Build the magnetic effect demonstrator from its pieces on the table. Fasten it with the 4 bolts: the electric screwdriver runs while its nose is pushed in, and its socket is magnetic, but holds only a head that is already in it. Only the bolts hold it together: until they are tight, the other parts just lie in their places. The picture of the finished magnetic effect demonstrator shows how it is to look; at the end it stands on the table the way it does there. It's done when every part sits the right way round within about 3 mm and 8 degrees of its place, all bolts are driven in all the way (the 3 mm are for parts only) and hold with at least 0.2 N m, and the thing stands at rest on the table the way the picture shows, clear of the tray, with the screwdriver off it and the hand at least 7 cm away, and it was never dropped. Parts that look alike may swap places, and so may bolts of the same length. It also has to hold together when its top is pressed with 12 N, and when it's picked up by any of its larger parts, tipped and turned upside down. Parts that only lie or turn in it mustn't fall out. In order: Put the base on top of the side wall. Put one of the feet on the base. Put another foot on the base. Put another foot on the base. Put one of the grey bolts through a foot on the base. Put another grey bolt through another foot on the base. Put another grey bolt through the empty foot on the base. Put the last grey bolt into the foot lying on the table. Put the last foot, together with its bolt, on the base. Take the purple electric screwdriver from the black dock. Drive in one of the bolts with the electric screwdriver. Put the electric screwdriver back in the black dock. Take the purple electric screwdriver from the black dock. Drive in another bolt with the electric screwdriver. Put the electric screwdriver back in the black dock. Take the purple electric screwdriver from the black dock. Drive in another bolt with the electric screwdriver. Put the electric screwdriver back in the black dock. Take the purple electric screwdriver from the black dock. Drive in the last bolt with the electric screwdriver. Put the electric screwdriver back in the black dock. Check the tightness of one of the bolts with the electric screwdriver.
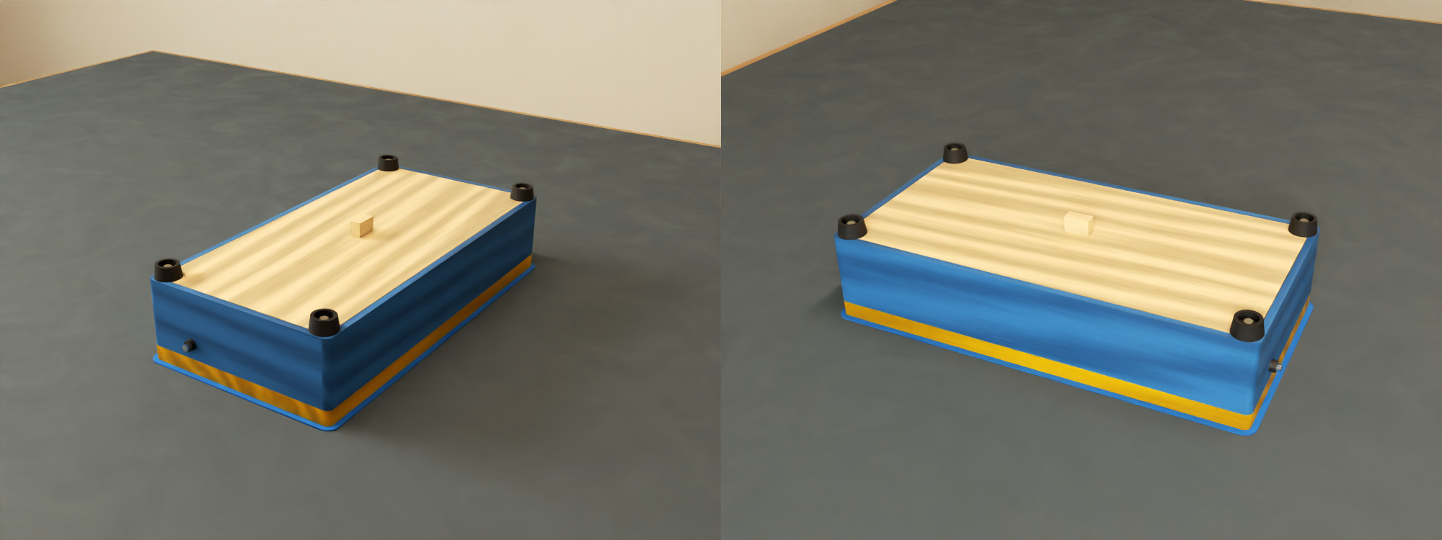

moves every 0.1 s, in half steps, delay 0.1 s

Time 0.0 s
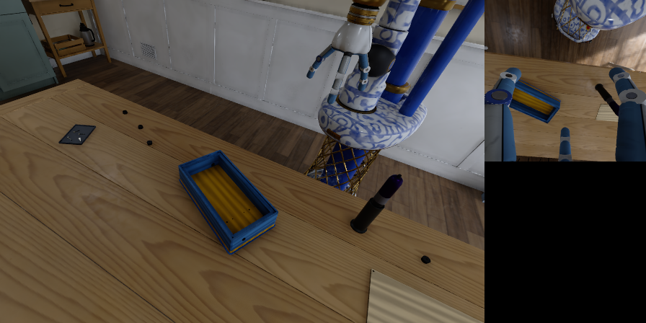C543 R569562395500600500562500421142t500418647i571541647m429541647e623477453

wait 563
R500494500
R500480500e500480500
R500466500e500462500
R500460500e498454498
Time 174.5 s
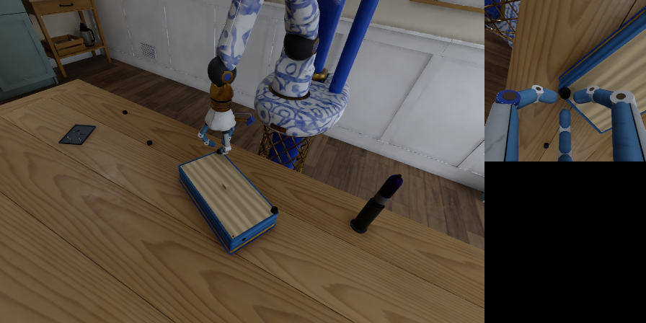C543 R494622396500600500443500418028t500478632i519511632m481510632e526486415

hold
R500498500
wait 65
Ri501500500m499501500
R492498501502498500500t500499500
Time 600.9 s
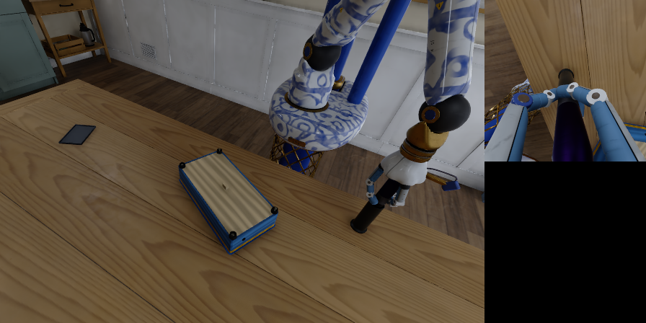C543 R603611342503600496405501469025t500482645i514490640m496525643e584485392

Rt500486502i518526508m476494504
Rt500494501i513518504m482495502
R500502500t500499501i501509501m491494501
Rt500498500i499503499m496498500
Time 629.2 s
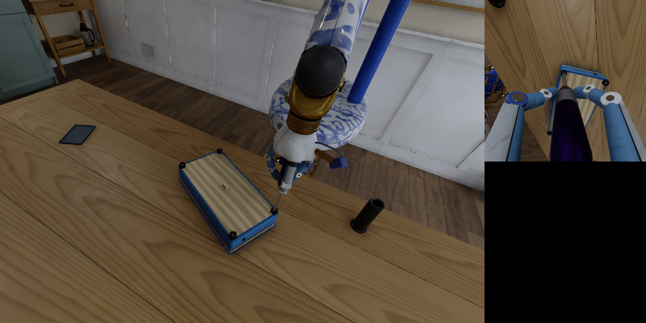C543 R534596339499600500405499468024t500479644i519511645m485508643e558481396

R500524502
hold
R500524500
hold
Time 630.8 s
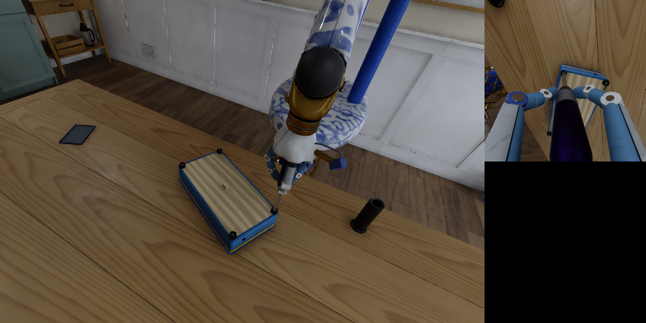C543 R534597339499600500405499468024t500479644i519512645m485508643e558481396

R502526502
hold
R500524502
R500524500
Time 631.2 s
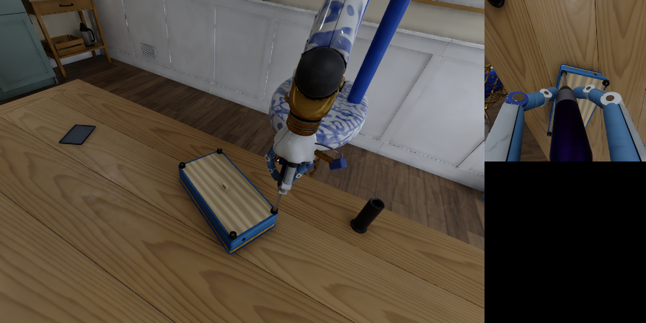C543 R534597339499600500405499468024t500479644i519512645m485508643e558481396

hold
R502524500
Rm512482489
Ri471501487
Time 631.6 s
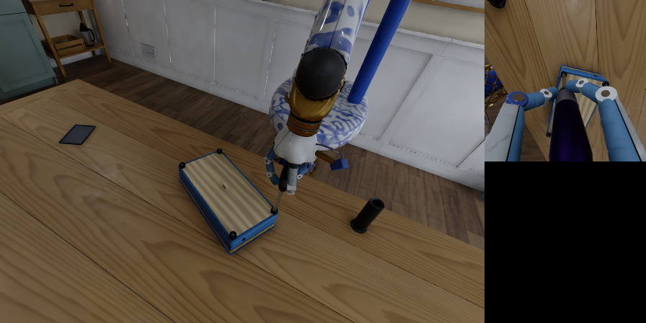C543 R535597339500600499406499467026t500480644i521492642m500520640e558481396

R495524506i474505489m504478492
Rt500519491i474508490m504476492
Rt500521491i474508490m503475492
R495524506m506475491
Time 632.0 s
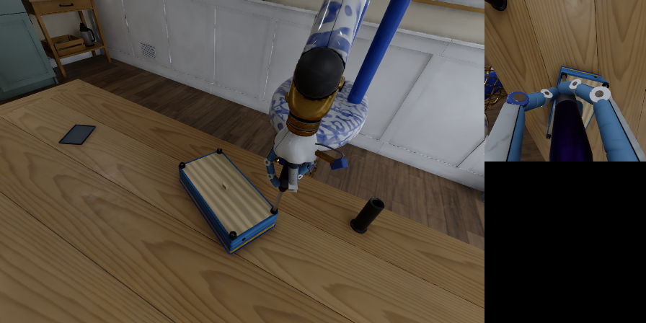C543 R535597339501600498405500468025t500481645i517488640m502521639e558481396

Rt500521490
hold
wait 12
R495520506
R495510506
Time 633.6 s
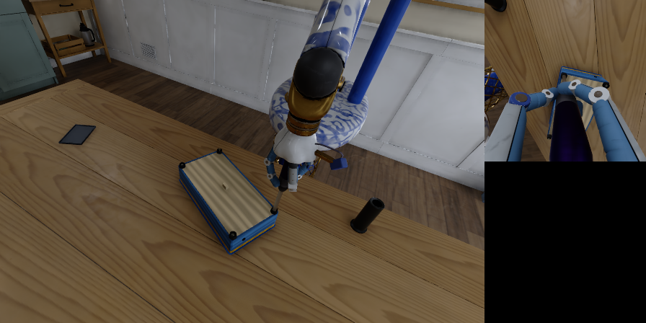C543 R535597339501600498405500468024t500481645i516487640m502521639e558481396

R496502504
R496494504
R496486504
R496482504
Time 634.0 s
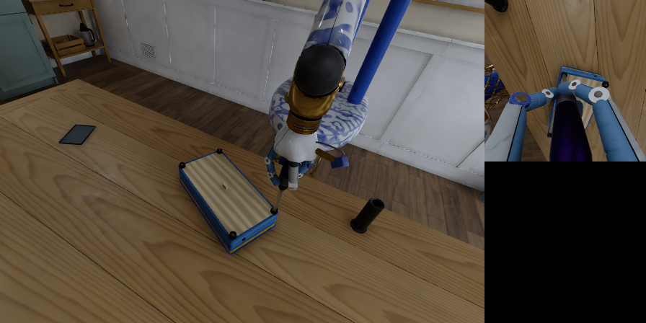C543 R535596339501600499405500468024t500481645i516488640m501521640e558481397

R500472504m508474489
R506470503m508473488
R518474500
R534480502
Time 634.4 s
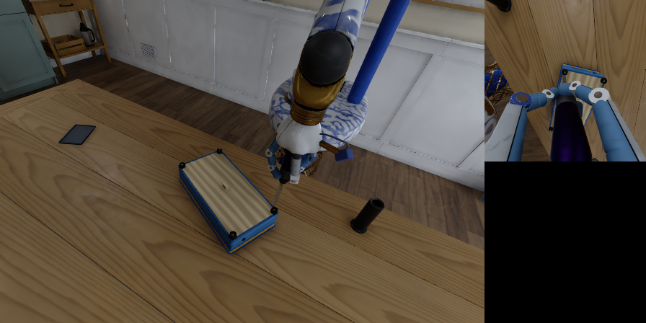C543 R536590339499600501405499468023t500482645i515489640m500522640e560479400

R554480504i477505489
R576478504m509473488
R592478506
R596482506500500502500
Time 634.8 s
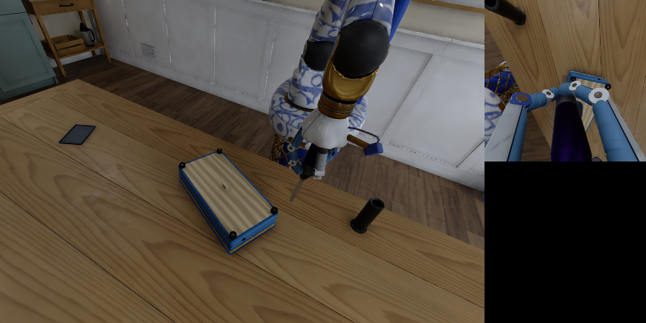C543 R551586340499600501405499468023t500482645i515489640m500522640e566476405

R600484506
R602482505
R600482506
R600484508500500500500
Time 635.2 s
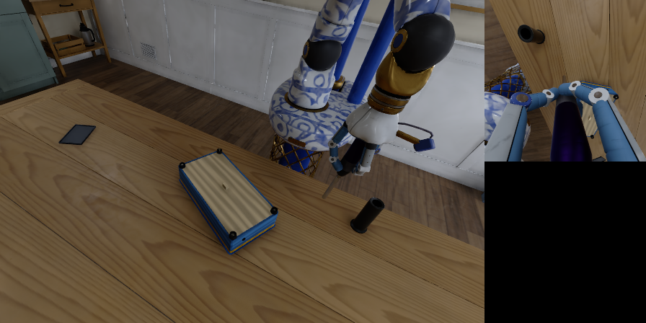C543 R572582341497600500405498468023t500482645i515489640m500522640e572475408

R598484508i478505490
R596486504498500500500
R588490503
R574496504
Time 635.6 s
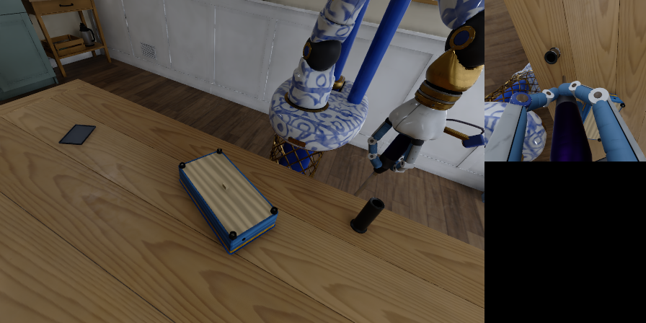C543 R593580342496600499405496469023t500482645i515489640m500522640e577475409

R558498502m510473487
R540500502
R524498502
hold
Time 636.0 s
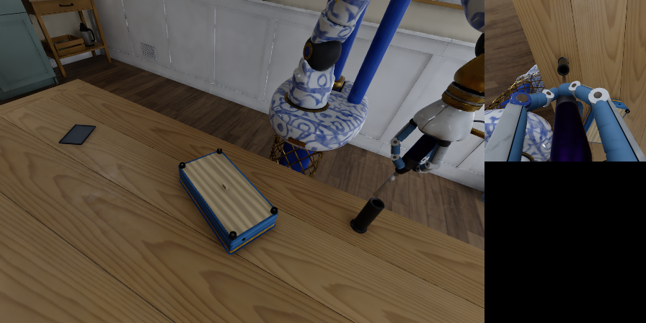C543 R602580342497600499405497469023t500482645i514489640m500522640e579475408

hold
Rt499519490
Rt499519490
Rt499519490
Rt499519490
Rt499519490
Rt499519490
Rt499519490i479504491
Rt499519490
Rt499519490
Rt499519489m511473486
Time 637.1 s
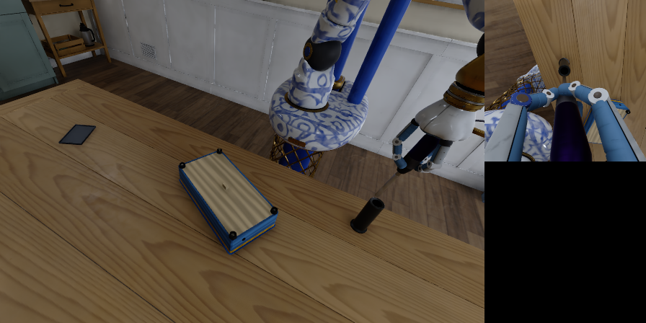C543 R602580342497600499405497469023t500482646i514488640m500522640e579475408

Rt499519489
Rt499519489
Rt499519489
Rt499519489
Rt499519489
Rt499519489
Rt499519489
Rt499519489
Rt499519489
Rt499519489i480504490
R502508500496500498500t499519490
R502520498495500493500t499519490
R502532498495500493500t498519490i480504491
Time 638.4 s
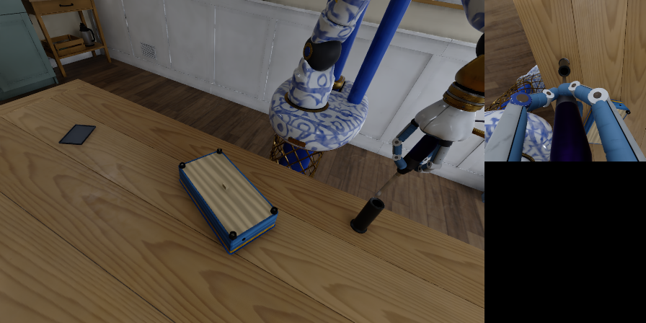C543 R603581342498600498405498469023t500482645i514488640m500522640e579475408

R500542498496500496500t498519490
R500554500496500498500t498519490
R500564500498500498500t498519490
R500568500t498519490
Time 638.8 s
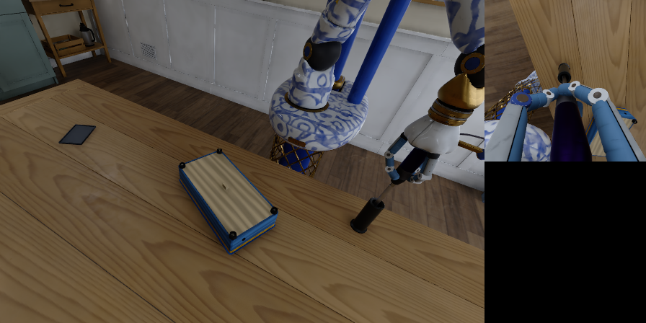C543 R603592341501600495405500469023t500482646i514488640m500522640e581478402

R500568500t498519490
R500560500t498519489i481504491
R500548500t498519489
R500534500t498519489
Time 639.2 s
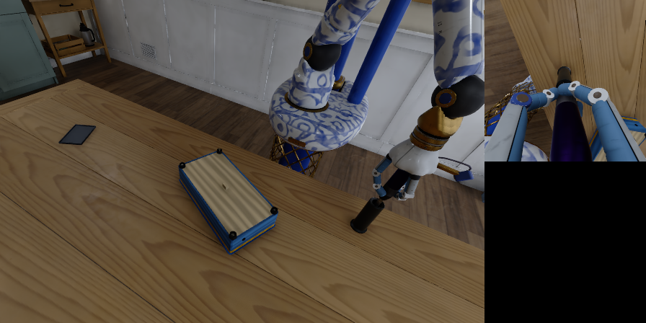C543 R603606341502600496405500469023t500482646i514488640m500522640e583483394

R500522500t498519490
R500514500t498519490
R498510500t498519490i481504492
R500506500t498519490
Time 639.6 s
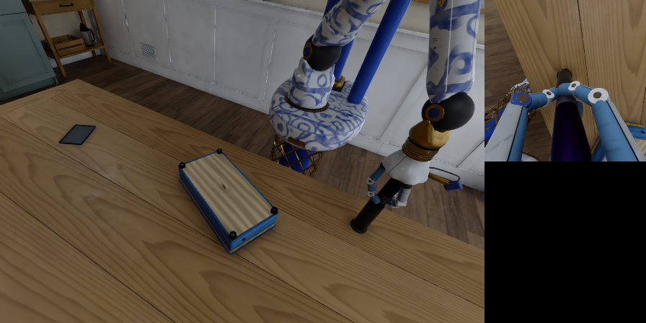C543 R603611341502600495405500469023t500482646i514488640m500522640e584485392

Rt498519489i482504492m512473485
R500500498t498519490m511474486
R500500498t498519489
Rt498519489m512473485
Rt498518490i484502492m513475485
R500502498t499509496i493500497m508490494
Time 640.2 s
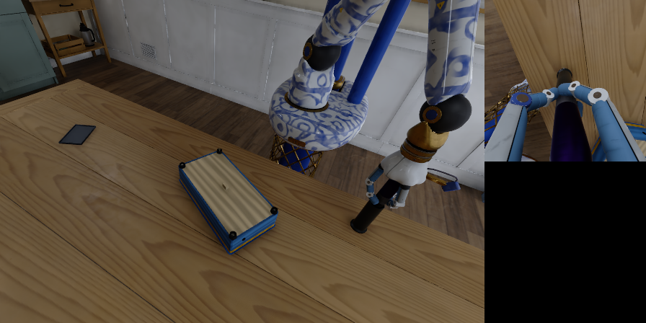C543 R603611341502600495405500469023t500482645i514488640m500522640e584485392

Rt500499500i500501500m500500501
Ri501501500m499500500
Rt500498500i501502500m498500500
Rt500499499i502502500m498500499
